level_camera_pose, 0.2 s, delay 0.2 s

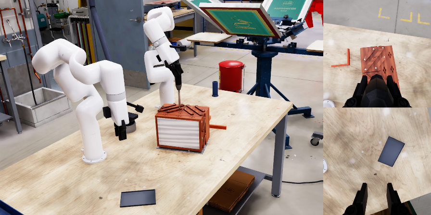R -209 618 1230, 0 100 0, 43 0 -90, 34. L 45 499 1638, 45 86 -23, -46 0 -89, 34. Camera 907, -3 39 92, 100 7 0
R448655557500600500543500410034 L511625659545586477454500411034

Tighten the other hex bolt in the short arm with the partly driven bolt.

L511626660545586477454500411000
